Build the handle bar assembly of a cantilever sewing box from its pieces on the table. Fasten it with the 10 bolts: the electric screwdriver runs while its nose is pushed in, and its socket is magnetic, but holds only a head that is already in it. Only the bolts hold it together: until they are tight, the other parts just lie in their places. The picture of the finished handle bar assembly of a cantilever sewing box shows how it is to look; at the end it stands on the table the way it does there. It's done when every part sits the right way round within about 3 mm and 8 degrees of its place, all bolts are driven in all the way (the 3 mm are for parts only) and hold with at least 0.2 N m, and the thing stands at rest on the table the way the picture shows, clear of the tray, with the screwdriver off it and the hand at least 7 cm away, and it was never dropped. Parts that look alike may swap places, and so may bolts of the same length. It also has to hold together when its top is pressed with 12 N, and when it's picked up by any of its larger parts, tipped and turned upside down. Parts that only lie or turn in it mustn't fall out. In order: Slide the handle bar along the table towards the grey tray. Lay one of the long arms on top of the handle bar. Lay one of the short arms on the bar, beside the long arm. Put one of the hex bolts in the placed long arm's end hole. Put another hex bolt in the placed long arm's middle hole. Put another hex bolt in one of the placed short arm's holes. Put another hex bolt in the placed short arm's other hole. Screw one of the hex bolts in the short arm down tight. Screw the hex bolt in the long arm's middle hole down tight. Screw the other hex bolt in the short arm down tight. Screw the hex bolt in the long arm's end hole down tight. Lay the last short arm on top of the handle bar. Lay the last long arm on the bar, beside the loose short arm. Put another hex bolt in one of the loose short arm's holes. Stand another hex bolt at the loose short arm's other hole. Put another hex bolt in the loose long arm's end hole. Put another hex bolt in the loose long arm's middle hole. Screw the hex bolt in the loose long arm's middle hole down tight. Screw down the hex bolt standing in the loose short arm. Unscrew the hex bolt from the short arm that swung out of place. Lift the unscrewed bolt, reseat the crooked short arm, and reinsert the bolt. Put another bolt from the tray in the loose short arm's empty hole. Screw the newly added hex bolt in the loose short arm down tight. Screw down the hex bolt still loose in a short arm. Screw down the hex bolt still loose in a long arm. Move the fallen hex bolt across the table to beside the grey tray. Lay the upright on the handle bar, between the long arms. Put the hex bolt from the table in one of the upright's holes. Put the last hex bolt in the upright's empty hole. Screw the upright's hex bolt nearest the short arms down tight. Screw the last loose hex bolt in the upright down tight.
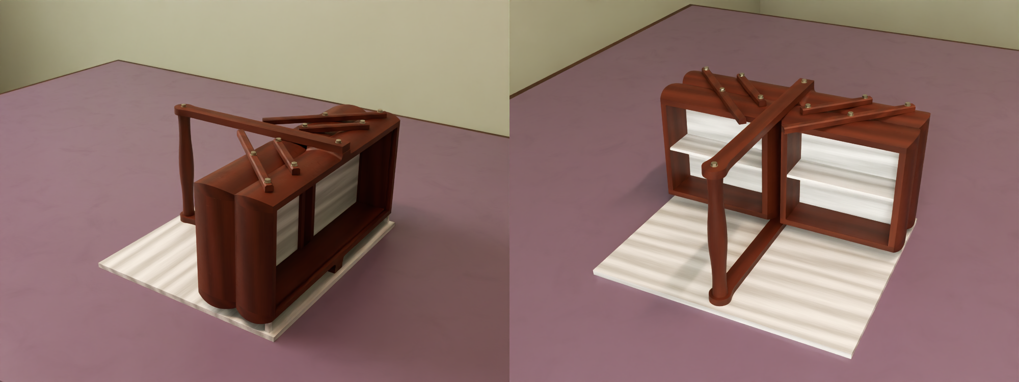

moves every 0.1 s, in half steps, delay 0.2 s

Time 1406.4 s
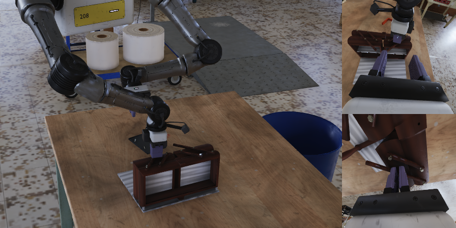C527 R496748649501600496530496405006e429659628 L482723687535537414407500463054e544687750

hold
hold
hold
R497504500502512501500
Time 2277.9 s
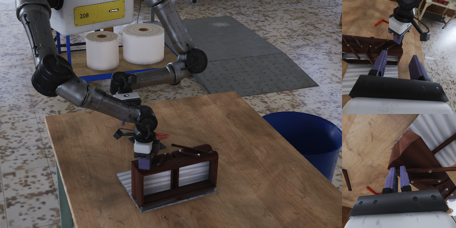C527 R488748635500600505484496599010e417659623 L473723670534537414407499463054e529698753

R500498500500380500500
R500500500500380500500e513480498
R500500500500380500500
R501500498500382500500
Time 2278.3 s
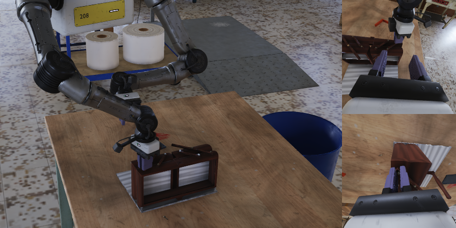C527 R486748635497600503419496558010e420655622 L473723670534537414407499463054e529698753

R500500500500382500500e513484498
R499498502500380500500
R500498500500380500500
R500500500500380500500e510486501
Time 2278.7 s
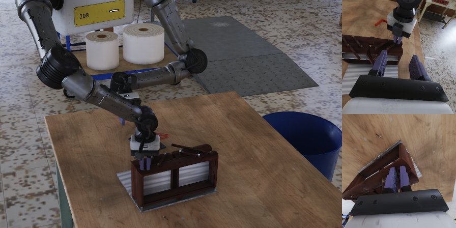C527 R485748633496600499407496462010e423651621 L473723670534537414407499463054e529699753

R500500500500380500500
R500500500500380500490
R500500500500382500500e510488501
R500500500500400500500
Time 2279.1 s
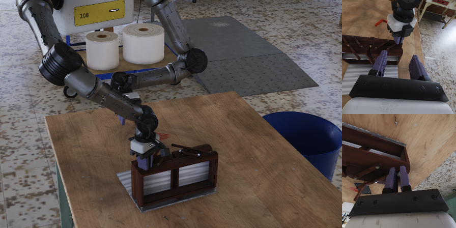C527 R486748632498600497461496408010e425649622 L473723670534537414407499463054e529698753

R501498498500446500500
R500500500500484500500
hold
hold
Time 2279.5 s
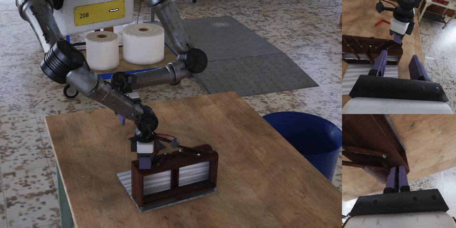C527 R486748631499600496507496400005e426648622 L473723670534537414407499463054e529698753

hold
hold
hold
hold
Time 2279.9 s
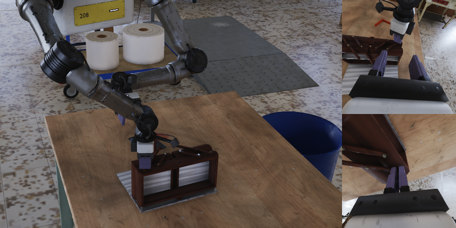C527 R486748631499600496507496400005e426648622 L473723670534537414407499463054e529698753

hold
hold
R500500500500504500500
R500502500500544500500
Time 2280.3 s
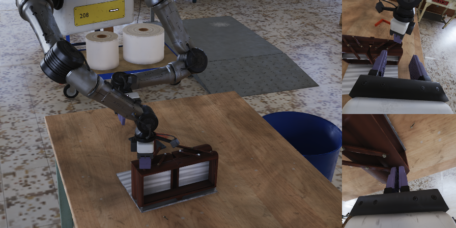C527 R486748631499600496506496400005e426648622 L473723670534537414407499463054e529698753

R500502500500592500500e496508499
R500502500500614500500
R499502502500620500500
R500502503500620500500e492510501
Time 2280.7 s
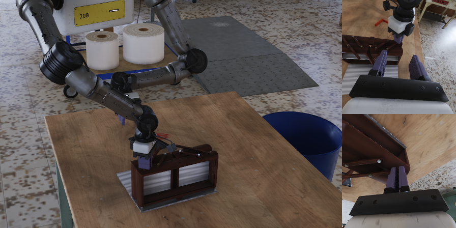C527 R485748632497600497443496418005e425649621 L473723670534537414407499463054e529699753

R500500503500620500500
R500502503500620500500
R500502503500620500500e490512502
R500502503501618498500
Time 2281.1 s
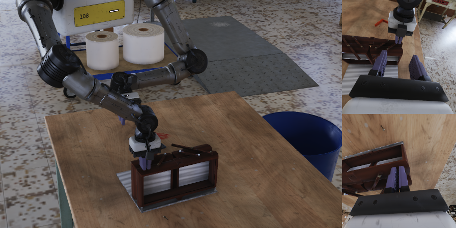C527 R485748634496600500400496494005e422652621 L473723670534537414407499463054e529699753

R500502503500618500500
R500502503500620500500e490516502
R502502501501618498500
R502502501501618498500
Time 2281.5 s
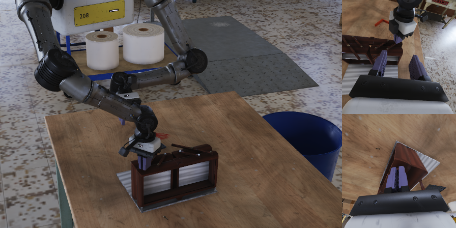C527 R486748635497600503425496566005e420655622 L473723670534537414407499463054e529698753

R502502501501620498500e489516504
R502502501500620500500
R502502501500620500500
R502502501501618498500e488520505
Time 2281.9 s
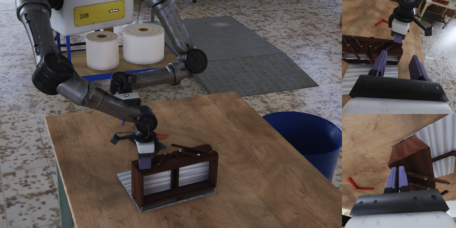C527 R488748634501600504505496600005e418658623 L473722670534537414407499463054e529698753

R502502501501618498500
R502502501500620500500
R502502501500620500500e488522508
R500502500500618497500
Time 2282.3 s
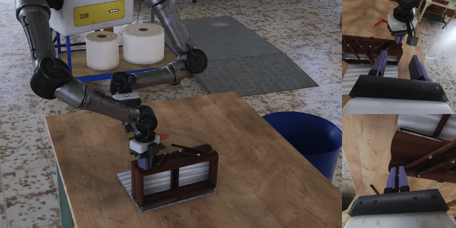C527 R489748633504600501587496549005e415663624 L473723670534537414407499463054e529698753

R500500500498618499500
R500500500500620500500e491522511
R501500498500620500500
R501500498500618500500
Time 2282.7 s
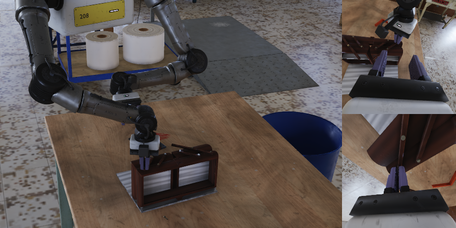C527 R488748631504600498596496473005e412668626 L473723670534537414407499463054e529698753

R500500500500608500514e492520512
R500500500500530500505
R500500500500438500500
R500500500500390500500e509476487
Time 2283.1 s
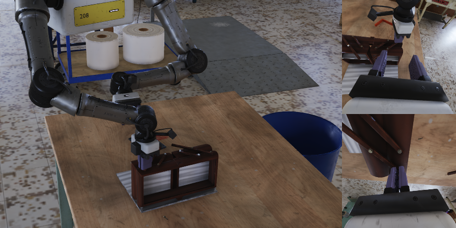C527 R487748631502600497563496422005e411671628 L473722670534537414407499463054e529698753

R502500501500380500500
R502500501500380500500e512474486
R500500500500380500500
R500500500500380500500
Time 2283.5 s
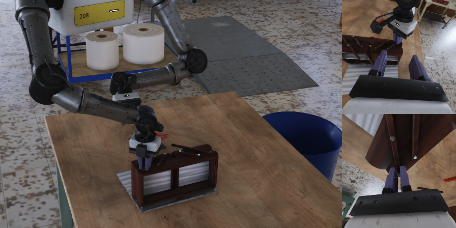C527 R489748632504600499600496496010e413666625 L473723670534537414407499463054e529699753

R500500500500382500500e512476492
R500500500500382500500
R501500498500382500500
R499500502502380501500e514478493
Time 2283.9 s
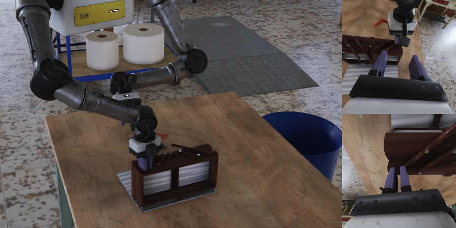C527 R489748634504600503557496582010e416662624 L474722670534537414407499463054e529698753

R499500502502380501500
R501498498500380500500
R500500500500380500500e514480496
R500500500500382500500
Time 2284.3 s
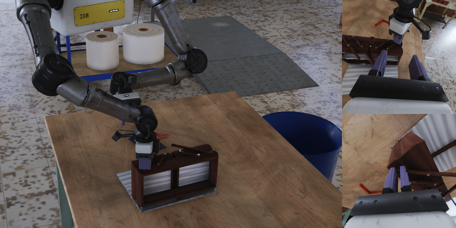C527 R488748635500600504471496595010e418658622 L473723670534537414407499463054e529698753

R501500498500382500500
R500500500500380500500e513484498
R499500502500380500500
R500498500500380500500
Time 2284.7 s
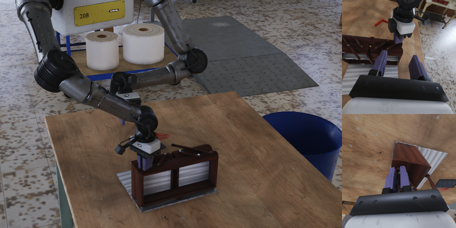C527 R486748635497600503412496547010e421654622 L473723670534537414407499463054e529698753

R500500500500382500500e511484499
R500500500500382500500
R501498498500380500500
R498500499500380500500e511486499
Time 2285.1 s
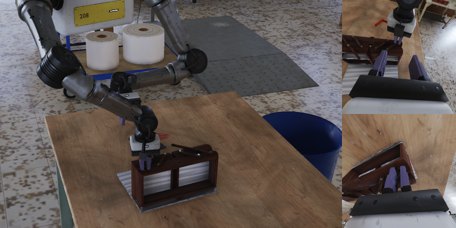C527 R485748633496600499408496460010e423651622 L473722670534537414407499463054e529698753

R499502502500380500490
R500500500500382500500
R500500500500386500500e508490499
R500500500500426500500
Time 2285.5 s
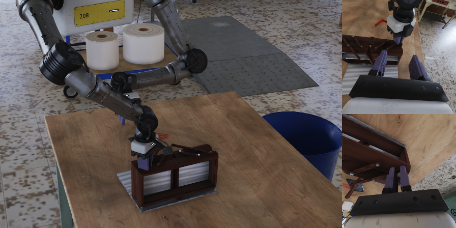C527 R486748631499600496484496401010e425649622 L473723670534537414407499463054e529698753

R500498500500472500500
hold
hold
hold
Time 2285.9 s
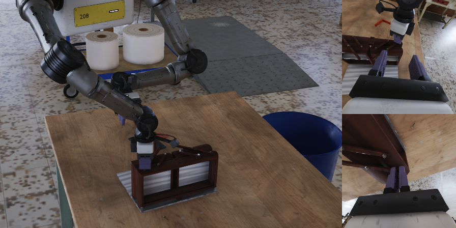C527 R486748631500600495507496400006e426647621 L473723670534537414407499463054e529699753

hold
hold
hold
hold
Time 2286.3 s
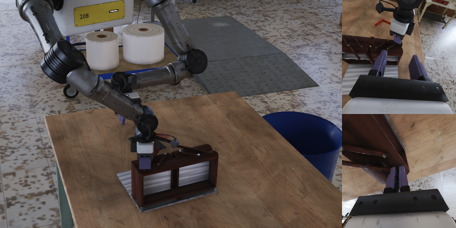C527 R486748631500600495507495400006e426647621 L473723670534537414407499463054e529699753

hold
hold
R502500501500526500500
R502500501500574500500
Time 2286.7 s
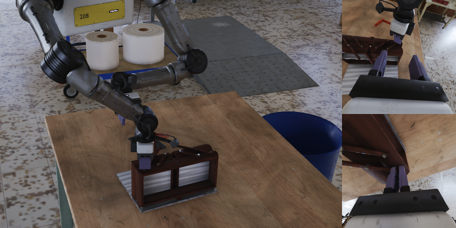C527 R486748631500600495507496400006e426648621 L473723670534537414407499463054e529699753

R502500501501608498500e492508501
R502500501501618498500
R502500501500620500500
R502500501500620500500e493510499
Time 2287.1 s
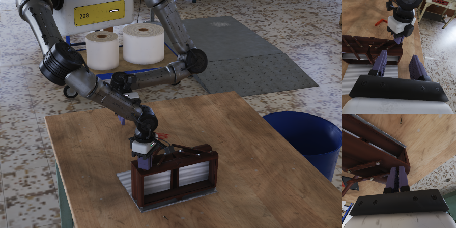C527 R485748632497600497441496419006e424649622 L473722670534537414407499463054e529698753

R502500501501618498500
R502500501501618498500
R500500503500620500500e490512502
R500500503500620500500
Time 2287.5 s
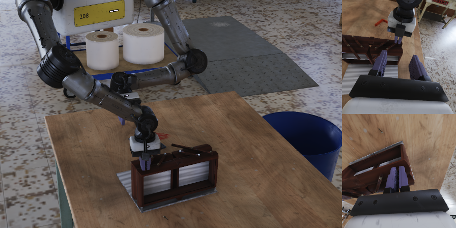C527 R485748634496600501400496507006e422652622 L473723670534537414407499463054e529699753

R500500503500618500500
R502500501501618498500e490514502
R502500501501620498500
R502500501501620498500
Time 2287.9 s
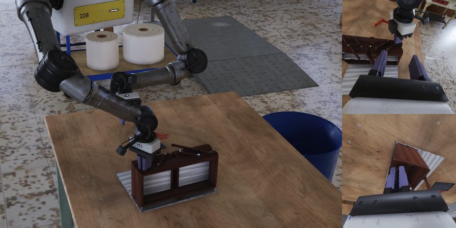C527 R487748635499600504443496582006e420655622 L473723670534537414407499463054e529698753

R502500501501618498500e487516502
R502500501501618498500
R502500501500620500500
R502500501500620500500e490518505
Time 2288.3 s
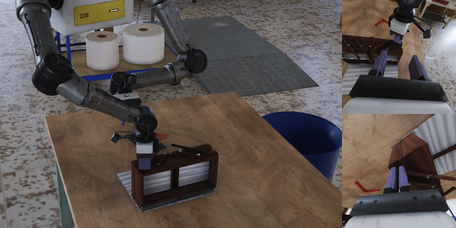C527 R488748634502600503528496596006e417659623 L473723670534537414407499463054e529698753

R502500501501620498500
R502500501501618498500
R502500501501618498500e488520508
R502500501501620498500
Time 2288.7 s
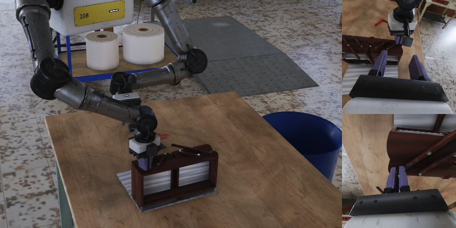C527 R489748633504600501593496538006e415664624 L473723670534537414407499463054e529698753

R502500501500620500500
R500502500500618500500e489522509
R500502500501618498500
R500500500500620500500
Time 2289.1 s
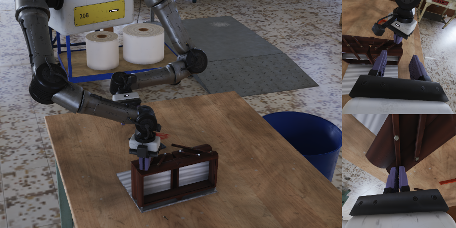C527 R488748631503600498592496461006e412668626 L473723670534537414407499463054e529698753

R500500500500566500514
R500500500500470500504e505488494
R500498500500404500500
R500498500500384500500
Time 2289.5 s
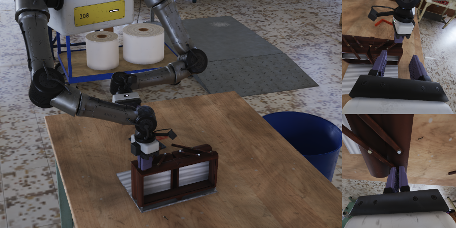C527 R488748631503600497577496437011e411671627 L473722670534537414407499463054e529698753

R500500503500380500500e512474486
R502500501500380500500
R501498498500380500500
R500500500500382500500e511476491
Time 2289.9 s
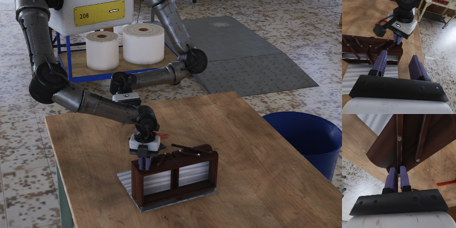C527 R489748632504600500599496510010e414665625 L473723670534537414407499463054e529699753

R497500500500382500500
R498500499500380500500
R500500500500380500500e514478493
R500500500500380500500
